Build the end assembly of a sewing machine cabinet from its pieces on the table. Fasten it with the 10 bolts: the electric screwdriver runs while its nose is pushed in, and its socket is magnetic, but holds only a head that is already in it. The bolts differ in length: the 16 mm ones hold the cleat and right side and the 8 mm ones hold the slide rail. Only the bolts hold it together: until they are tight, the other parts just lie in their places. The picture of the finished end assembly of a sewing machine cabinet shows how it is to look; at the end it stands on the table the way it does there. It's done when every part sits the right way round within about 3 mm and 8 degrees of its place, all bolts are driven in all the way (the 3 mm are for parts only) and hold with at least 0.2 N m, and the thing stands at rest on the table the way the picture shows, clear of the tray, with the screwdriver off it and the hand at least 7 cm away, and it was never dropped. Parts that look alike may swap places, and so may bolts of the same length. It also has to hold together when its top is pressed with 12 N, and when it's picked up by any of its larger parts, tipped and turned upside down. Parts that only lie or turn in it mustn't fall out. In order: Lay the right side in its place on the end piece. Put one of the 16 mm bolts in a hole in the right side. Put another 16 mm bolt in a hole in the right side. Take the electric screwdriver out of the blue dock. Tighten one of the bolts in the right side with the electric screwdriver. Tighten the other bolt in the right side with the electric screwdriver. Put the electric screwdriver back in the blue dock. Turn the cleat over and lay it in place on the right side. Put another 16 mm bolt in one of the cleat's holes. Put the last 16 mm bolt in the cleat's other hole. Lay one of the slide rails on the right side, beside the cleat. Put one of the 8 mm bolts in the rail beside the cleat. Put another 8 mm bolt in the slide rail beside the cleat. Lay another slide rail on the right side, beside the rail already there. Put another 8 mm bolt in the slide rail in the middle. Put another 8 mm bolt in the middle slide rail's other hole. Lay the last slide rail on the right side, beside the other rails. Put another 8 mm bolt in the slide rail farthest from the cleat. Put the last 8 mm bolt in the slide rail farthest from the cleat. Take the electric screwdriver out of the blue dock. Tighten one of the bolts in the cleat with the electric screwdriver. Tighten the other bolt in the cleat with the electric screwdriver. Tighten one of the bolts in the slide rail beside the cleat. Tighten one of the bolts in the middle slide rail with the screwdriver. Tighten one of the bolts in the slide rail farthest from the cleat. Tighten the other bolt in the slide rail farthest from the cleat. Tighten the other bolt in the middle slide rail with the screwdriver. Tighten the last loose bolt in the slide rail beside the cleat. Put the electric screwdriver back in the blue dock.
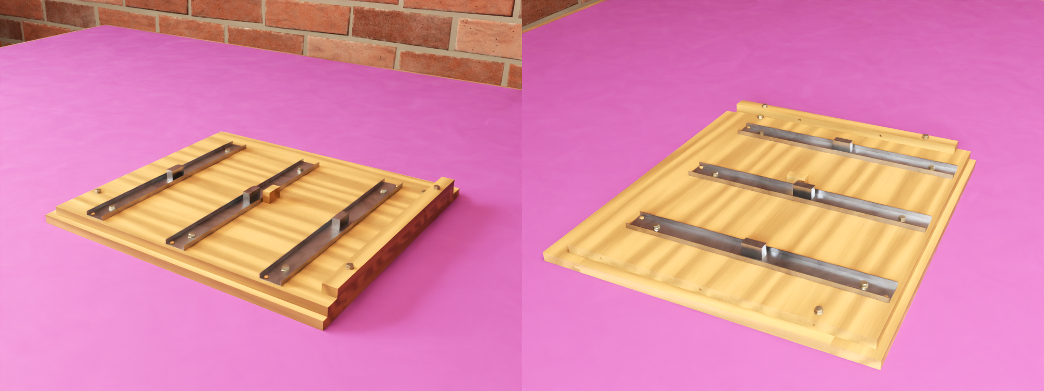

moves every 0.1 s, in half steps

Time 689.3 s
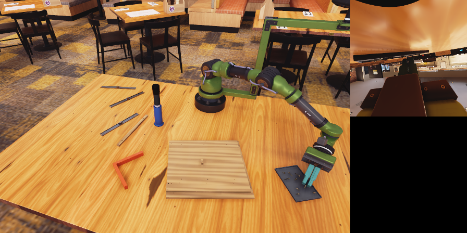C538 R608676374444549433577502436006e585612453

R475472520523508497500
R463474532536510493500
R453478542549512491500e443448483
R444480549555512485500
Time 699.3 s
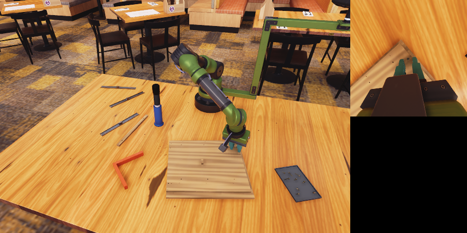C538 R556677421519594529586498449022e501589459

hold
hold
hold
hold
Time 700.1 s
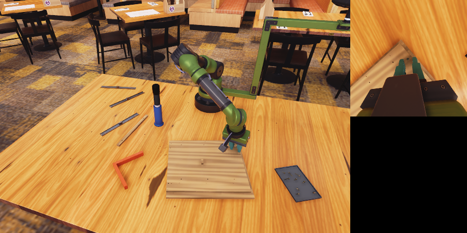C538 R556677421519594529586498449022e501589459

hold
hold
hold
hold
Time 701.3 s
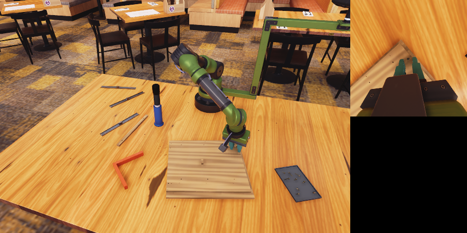C538 R556677421519594529586498449022e501589459

hold
hold
hold
hold
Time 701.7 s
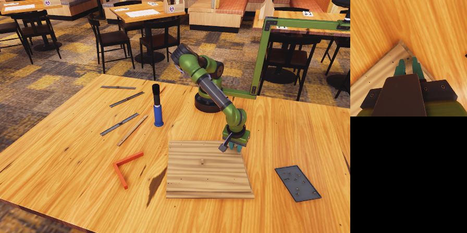C538 R556677421519594529586498449022e501589459

hold
hold
hold
hold
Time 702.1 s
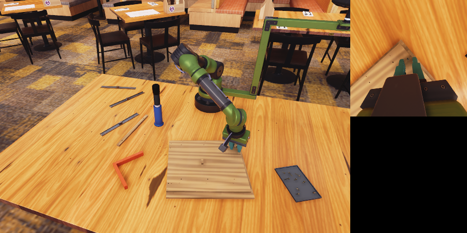C538 R556677421519594529586498449022e501589459

hold
hold
hold
hold
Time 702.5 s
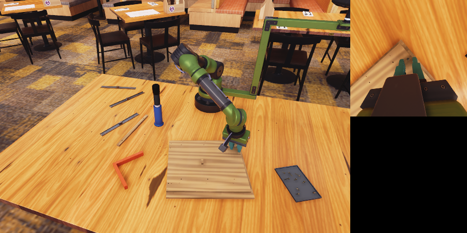C538 R556677421519594529586498449022e501589459

hold
hold
hold
hold
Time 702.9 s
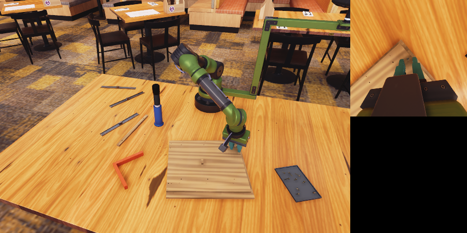C538 R556677421519594529586498449022e501589459

hold
hold
hold
hold
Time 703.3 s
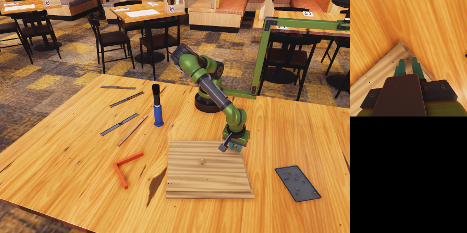C538 R556677421519594529586498449022e501589459

hold
hold
hold
hold
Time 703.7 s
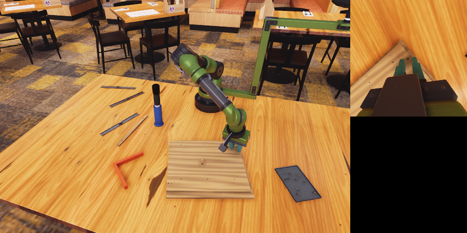C538 R556677421519594529586498449022e501589459

hold
hold
hold
hold
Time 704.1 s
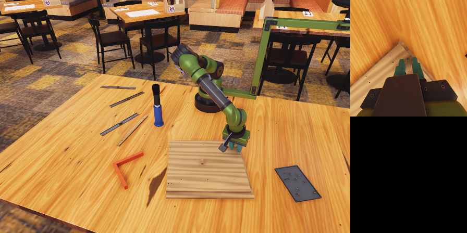C538 R556677421519594529586498449022e501589459

hold
hold
hold
hold
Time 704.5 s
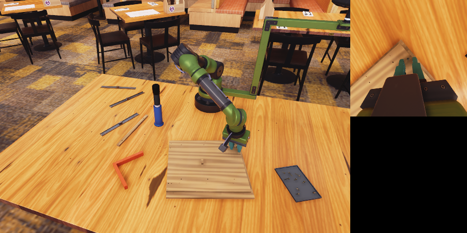C538 R556677421519594529586498449022e501589459

hold
hold
hold
hold
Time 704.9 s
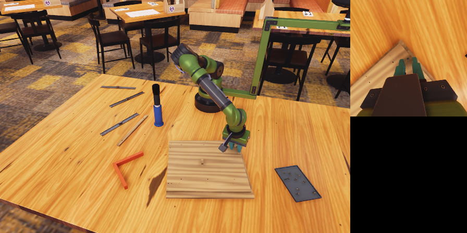C538 R556677421519594529586498449022e501589459

hold
hold
hold
hold
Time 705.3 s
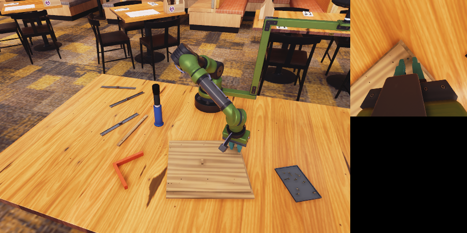C538 R556677421519594529586498449022e501589459

hold
hold
hold
hold
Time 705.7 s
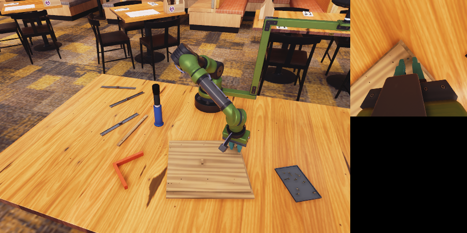C538 R556677421519594529586498449022e501589459

hold
hold
hold
hold
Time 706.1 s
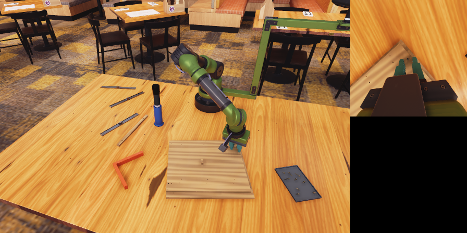C538 R556677421519594529586498449022e501589459

hold
hold
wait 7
R500496500
R500492500
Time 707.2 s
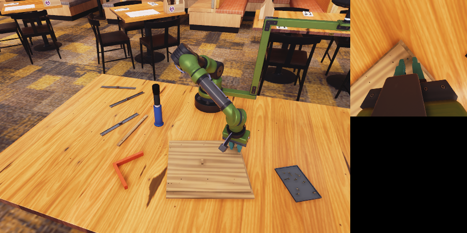C538 R556677421519594529586498449022e501588459

R501484498501500503500
R506478494501502505500
R516476484503506515500
R529476473504512525500
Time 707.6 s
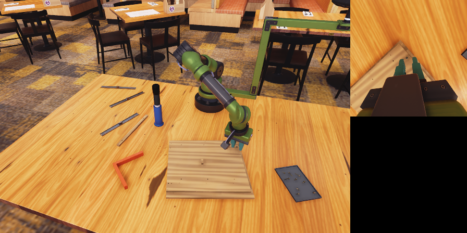C538 R558673419514595529585504447022e505586458

R541478461502516536500
R550482453499520546500
R555488449496520551500
R556494451492520553500
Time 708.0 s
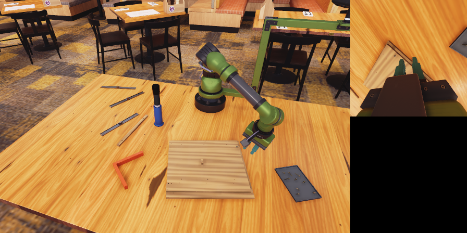C538 R567669410489595529572528436022e528586449

R553500452485518554500
R552502454477516552500
R549504454470514548500
R548508456467512546500
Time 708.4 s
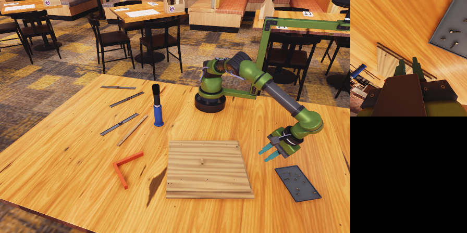C538 R578669400457588519549541423022e555594445

R546510455462510543500
R545510457457506540500
R543510458453504533500
R541512461452502528500
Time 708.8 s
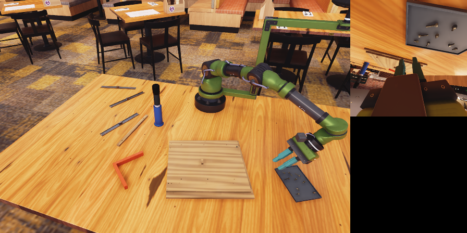C538 R588671391434575498534527410022e576607448

R536512465452500523500
R533512471457500519500
R525508477470500513500
R515506486482500508500
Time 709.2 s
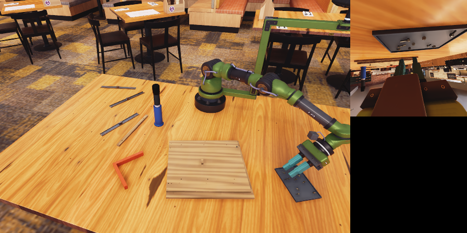C538 R595673385424561478530504405022e587619453

hold
R501502498497498501500
hold
R500500500500500500500
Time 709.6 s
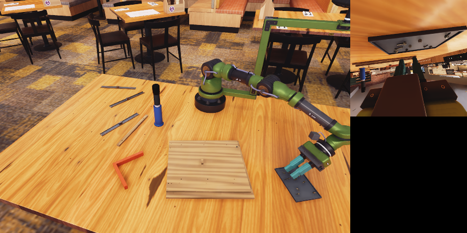C538 R596673384423559475531500405022e588621453

R500500500
hold
hold
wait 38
R500502500500498500500
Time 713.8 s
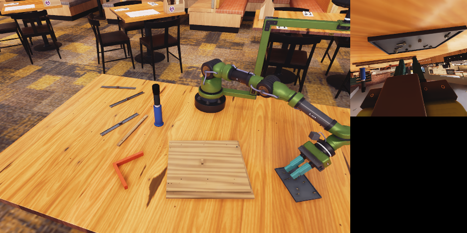C538 R596673384423559475531500405022e588621453

R501510498500494500500
R501518498500492500500
R501524498500492500500e491496492
R503524499500492500500
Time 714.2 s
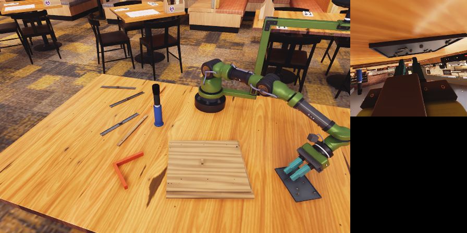C538 R596676383424559472535500406022e587619452

R500520500
R500512500
R500506500
hold
